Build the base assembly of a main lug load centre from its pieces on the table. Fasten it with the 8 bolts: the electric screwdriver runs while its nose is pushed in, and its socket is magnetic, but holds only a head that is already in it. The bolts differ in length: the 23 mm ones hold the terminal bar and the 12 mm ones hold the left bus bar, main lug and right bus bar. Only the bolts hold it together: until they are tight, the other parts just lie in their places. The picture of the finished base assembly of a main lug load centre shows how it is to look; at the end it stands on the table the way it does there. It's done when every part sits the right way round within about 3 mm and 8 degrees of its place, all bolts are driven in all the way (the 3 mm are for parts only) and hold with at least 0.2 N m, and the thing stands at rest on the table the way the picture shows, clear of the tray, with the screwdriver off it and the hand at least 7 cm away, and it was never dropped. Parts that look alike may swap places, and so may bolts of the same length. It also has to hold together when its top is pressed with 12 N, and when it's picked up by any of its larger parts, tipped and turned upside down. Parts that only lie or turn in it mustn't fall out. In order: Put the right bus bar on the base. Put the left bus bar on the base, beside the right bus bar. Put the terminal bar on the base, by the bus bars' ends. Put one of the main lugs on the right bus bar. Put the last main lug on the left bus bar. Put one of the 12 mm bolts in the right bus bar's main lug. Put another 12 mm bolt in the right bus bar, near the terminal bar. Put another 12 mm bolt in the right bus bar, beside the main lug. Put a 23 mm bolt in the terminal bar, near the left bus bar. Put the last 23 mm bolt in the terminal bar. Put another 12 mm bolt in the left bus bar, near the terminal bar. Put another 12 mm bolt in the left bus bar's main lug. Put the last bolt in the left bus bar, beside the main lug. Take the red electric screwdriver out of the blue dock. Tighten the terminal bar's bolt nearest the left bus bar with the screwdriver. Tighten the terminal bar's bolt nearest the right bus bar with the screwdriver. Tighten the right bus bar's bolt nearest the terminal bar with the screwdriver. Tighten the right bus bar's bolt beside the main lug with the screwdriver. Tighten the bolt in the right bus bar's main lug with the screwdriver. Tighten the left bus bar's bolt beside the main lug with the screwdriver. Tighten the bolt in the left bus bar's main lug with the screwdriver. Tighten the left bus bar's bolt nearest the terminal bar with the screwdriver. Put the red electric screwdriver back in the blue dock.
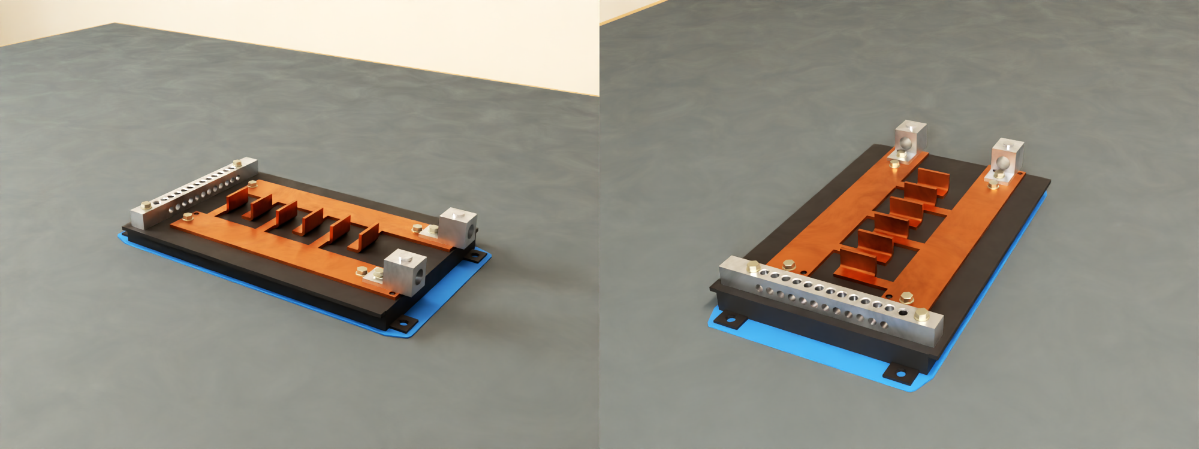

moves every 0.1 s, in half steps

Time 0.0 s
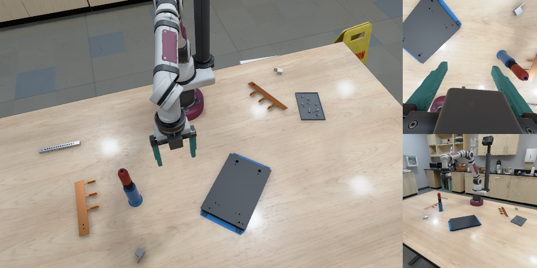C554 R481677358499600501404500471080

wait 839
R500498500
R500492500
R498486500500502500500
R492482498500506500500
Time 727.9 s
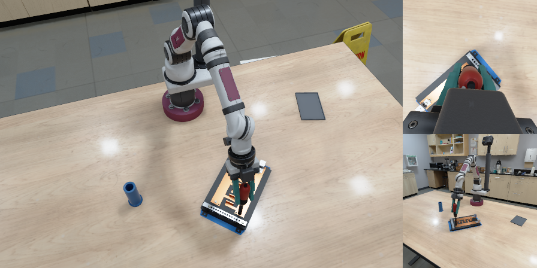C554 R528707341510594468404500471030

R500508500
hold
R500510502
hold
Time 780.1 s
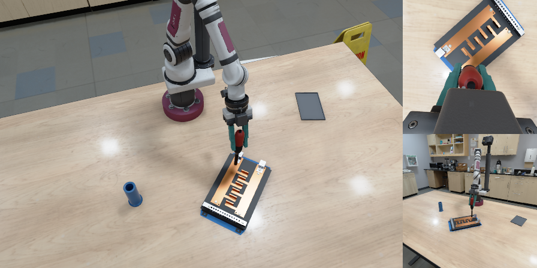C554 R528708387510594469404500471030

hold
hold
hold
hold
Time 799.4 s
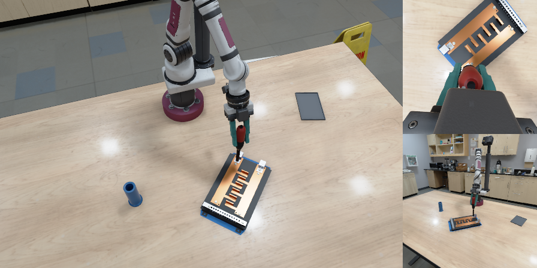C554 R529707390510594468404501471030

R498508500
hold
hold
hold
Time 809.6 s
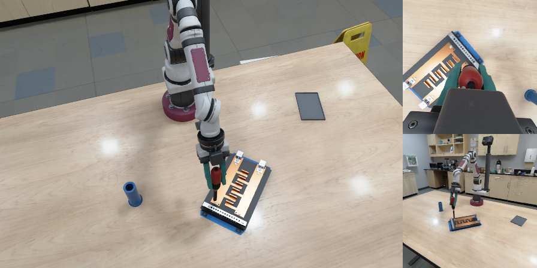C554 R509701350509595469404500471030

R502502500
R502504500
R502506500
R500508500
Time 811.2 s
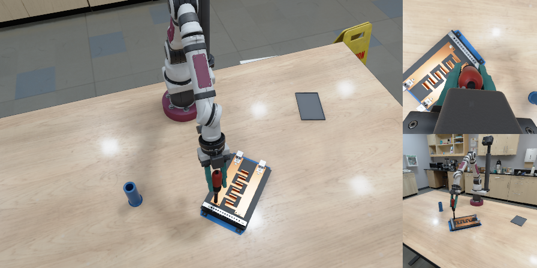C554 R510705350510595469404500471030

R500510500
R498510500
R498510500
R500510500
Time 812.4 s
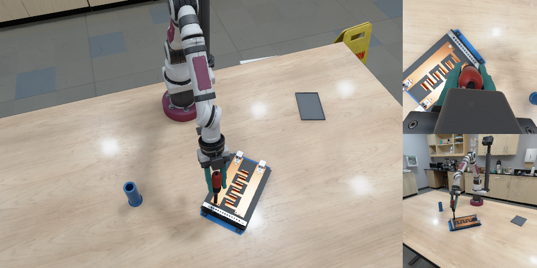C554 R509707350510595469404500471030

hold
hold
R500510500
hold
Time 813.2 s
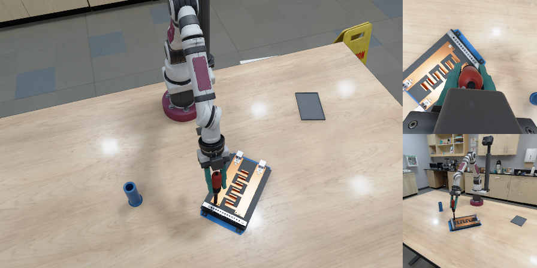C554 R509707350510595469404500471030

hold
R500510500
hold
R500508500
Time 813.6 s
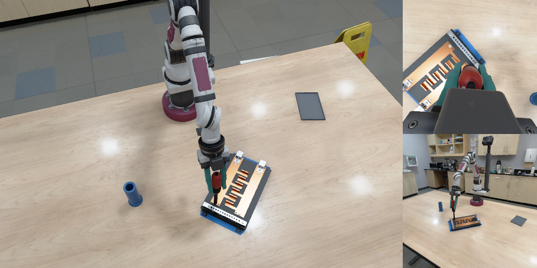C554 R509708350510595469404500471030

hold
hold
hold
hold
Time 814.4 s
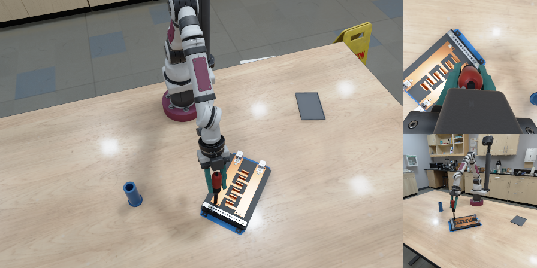C554 R509708350510595469404500471030

hold
hold
hold
hold
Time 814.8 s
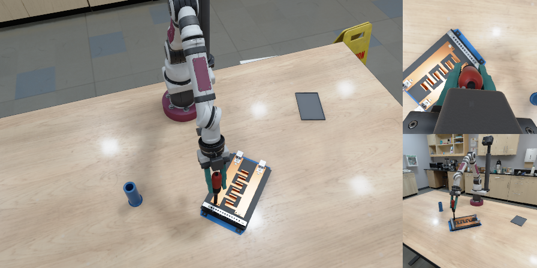C554 R509708350510595469404500471030

hold
hold
hold
hold
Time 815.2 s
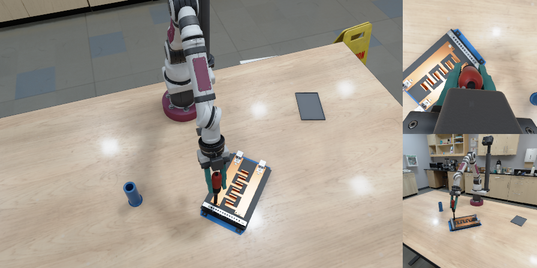C554 R509708350510595469404500471030

hold
hold
hold
hold
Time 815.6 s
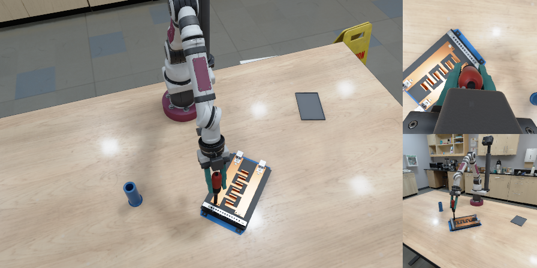C554 R509708350510595469404500471030

hold
hold
hold
hold
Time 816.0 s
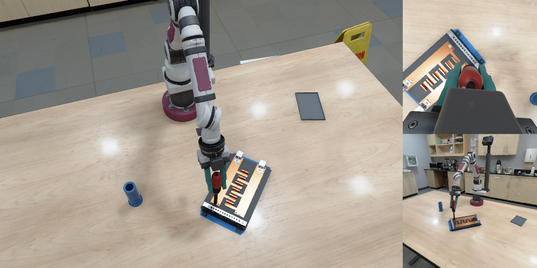C554 R509708350510595469404500471030

hold
hold
hold
hold
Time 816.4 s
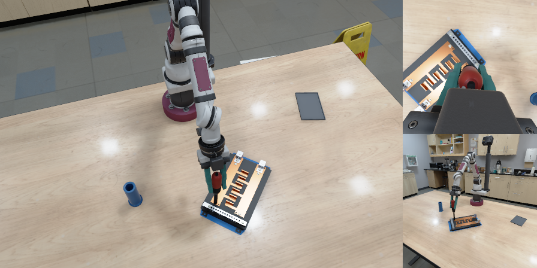C554 R509708350510595469404500471030

hold
hold
hold
hold
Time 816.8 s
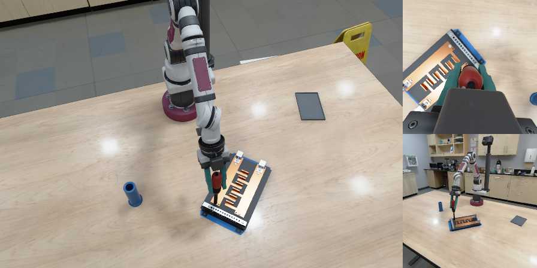C554 R509708350510595469404500471030

hold
hold
hold
hold
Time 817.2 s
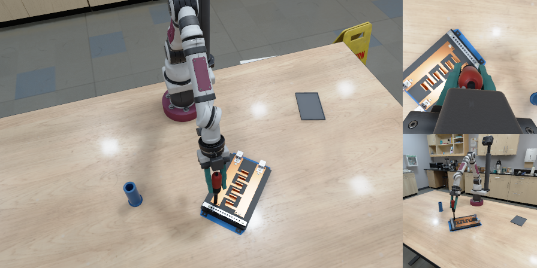C554 R509708350510595469404500471030

hold
hold
hold
hold
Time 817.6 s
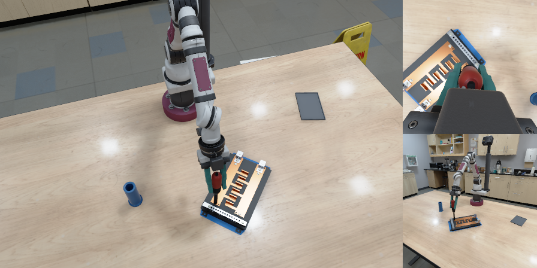C554 R509708350510595469404500471030

hold
hold
hold
hold
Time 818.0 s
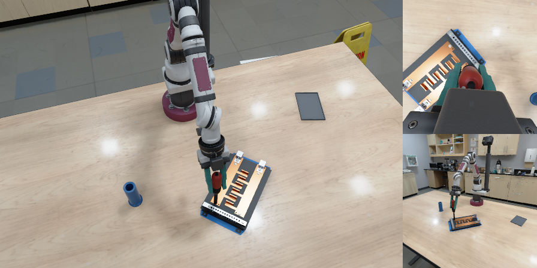C554 R509708350510595469404500471030

hold
hold
hold
hold
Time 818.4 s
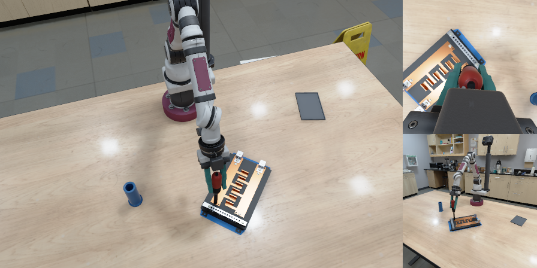C554 R509708350510595469404500471030

hold
hold
hold
hold
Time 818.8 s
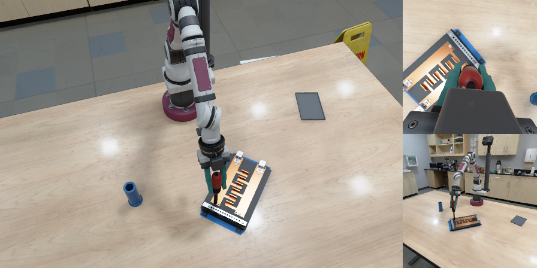C554 R509708350510595469404500471030

hold
hold
hold
hold
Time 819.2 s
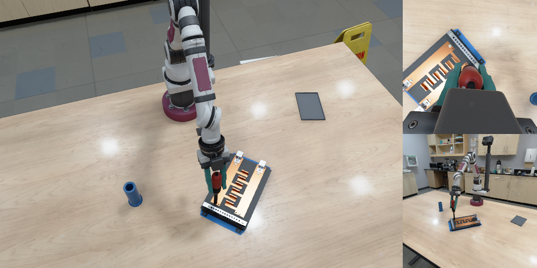C554 R509708350510595469404500471030

hold
hold
hold
hold
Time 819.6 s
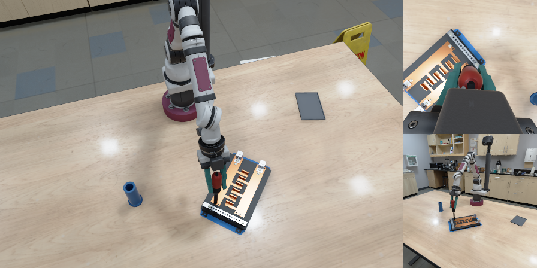C554 R509708350510595469404500471030

hold
hold
hold
hold
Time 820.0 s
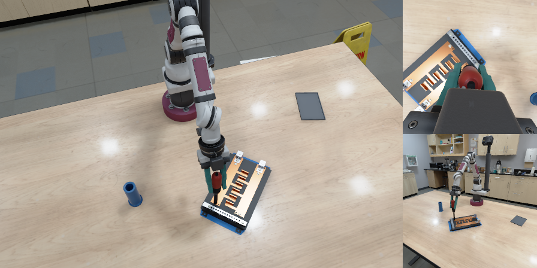C554 R509708350510595469404500471030

hold
hold
hold
hold
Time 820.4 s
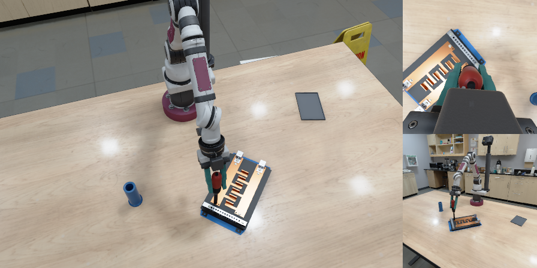C554 R509708350510595469404500471030

hold
hold
hold
hold
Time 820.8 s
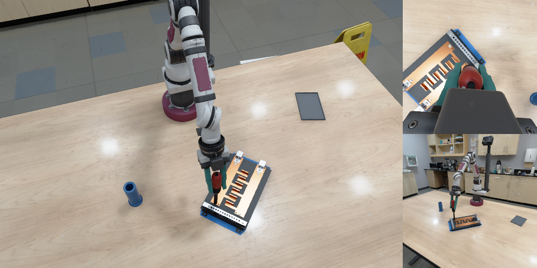C554 R509708350510595469404500471030

hold
hold
hold
hold
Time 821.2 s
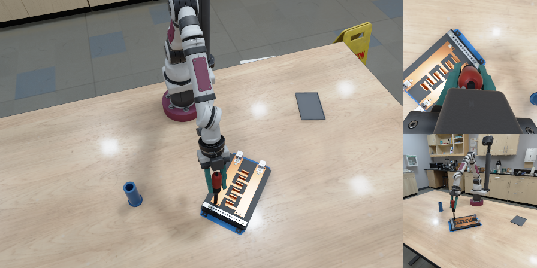C554 R509708350510595469404500471030

hold
hold
hold
hold
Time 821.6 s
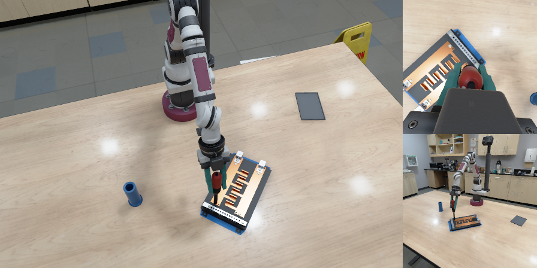C554 R509708350510595469404500471030

hold
hold
hold
hold
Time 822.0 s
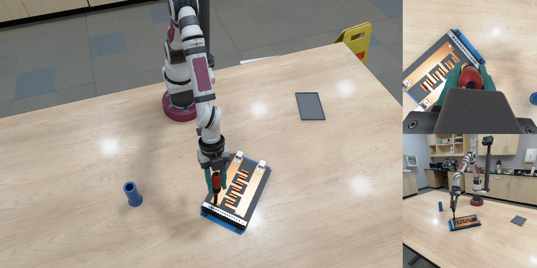C554 R509708350510595469404500471030

hold
hold
hold
hold
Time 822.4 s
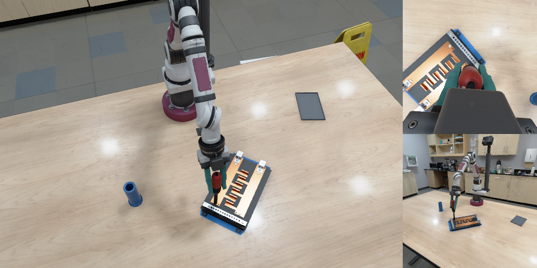C554 R509708350510595469404500471030

hold
hold
hold
hold
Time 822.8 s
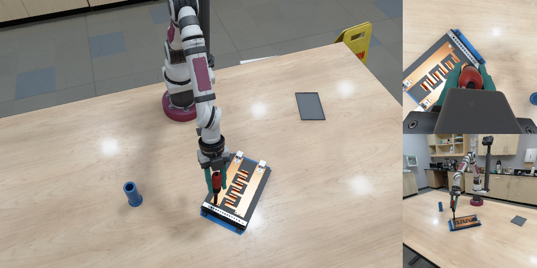C554 R509708350510595469404500471030

hold
hold
hold
R500504500
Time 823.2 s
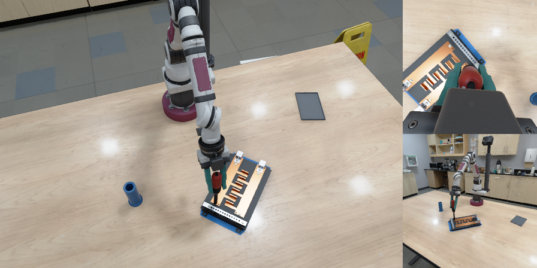C554 R509708350510595469404500471030

R500498500
R498490500
R497480497500502500500
R487466495500508500500
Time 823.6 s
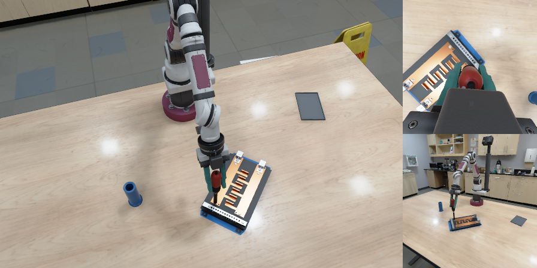C554 R509706350510595469404501471030

R470456495500514500500
R452452492500520500500
R434452492500528500500
R421454493500534502500
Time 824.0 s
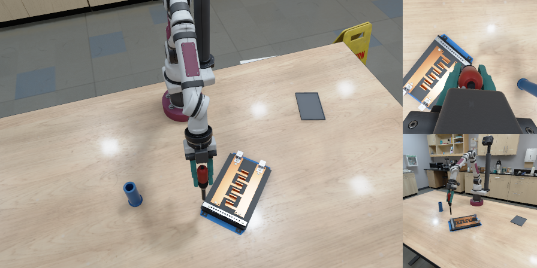C554 R497695348505595468401501489030

R413458493501538502500
R409460494502540500500
R404462496500540500500
R401466500500540502500
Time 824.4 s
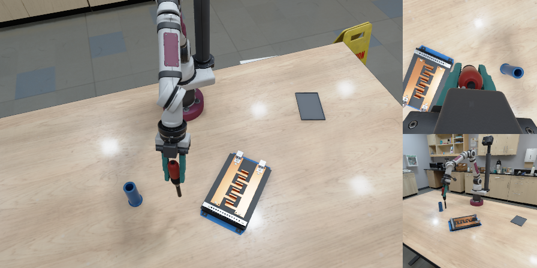C554 R480687348497595468401501514030

R402472506500542502500
R402476510500542502500
R403480517500542502500
R404486521501542502500
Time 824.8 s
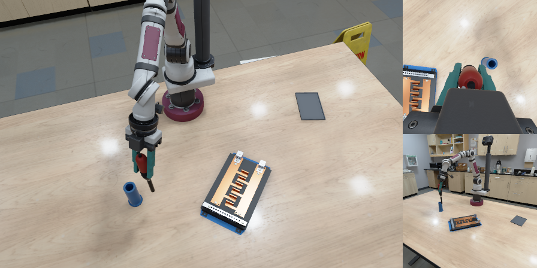C554 R456682351486595471411501547030

R409492525501540502500
R420498523500536502500
R437504519500528502500
R455508513500520502500
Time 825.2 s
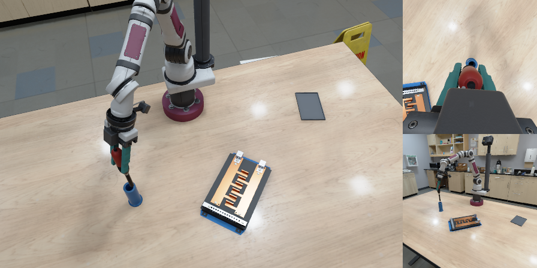C554 R441682355479595475425501566030

R475508508
R489506503500504502500
hold
hold
hold
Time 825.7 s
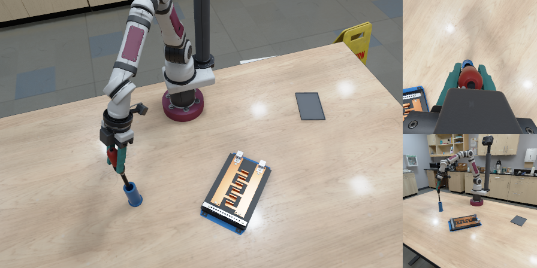C554 R439683356478594475427500568030

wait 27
R500500500
R502504499
R502514499
R502526500
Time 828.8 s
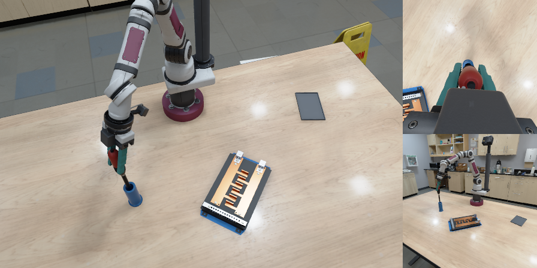C554 R439685356477594476427500568030

R501538502
R500550502
R498556501
R500558500
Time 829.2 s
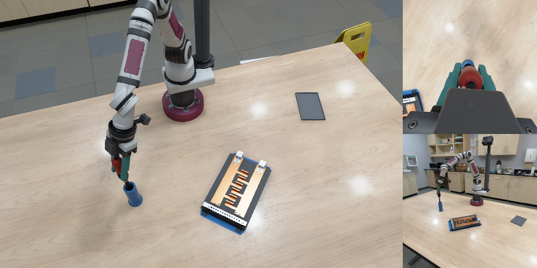C554 R439695356478594475427500568030

R500556498
R503548497
R502540499
R502530500
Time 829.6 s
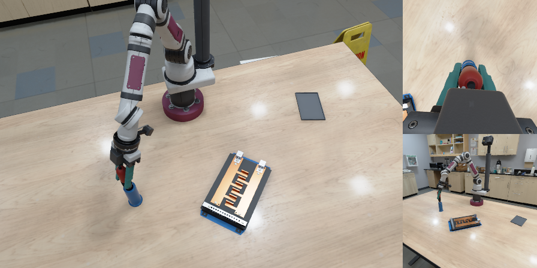C554 R439706355477594475427500568030

R500522500
R500514500
R500508500
R500504498
